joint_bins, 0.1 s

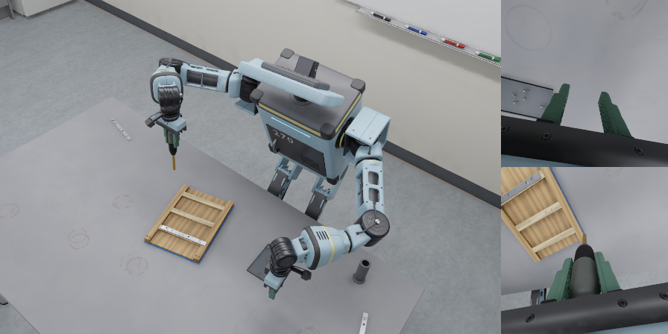R joints 120 67 -74 115 -81 106 49, 430 -345 1046, 0 0 -100, 1 -100 0, 31. L joints 98 37 -72 77 -106 93 132, 597 267 864, 0 0 -100, 100 9 0, 43. Torso joints 412. Base. Camera 1347 605 2212, -60 -39 -70, -60 80 7

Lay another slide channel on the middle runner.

128 128 128 128 128 128 128 0 127 137 128 129 131 127 101 101 128 128 128 128
